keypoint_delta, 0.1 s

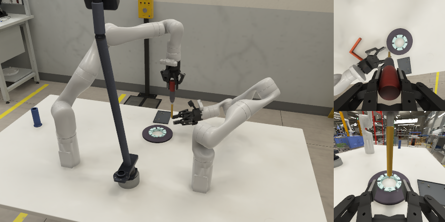R 69 894 1481, -97 21 -10, -11 0 99, 54. L 42 681 1478, 0 100 0, -91 0 40, 34. Camera 991, 1 49 87, 100 -2 0

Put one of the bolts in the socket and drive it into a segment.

R497508499507516475501516526 L493502494509500494492500505
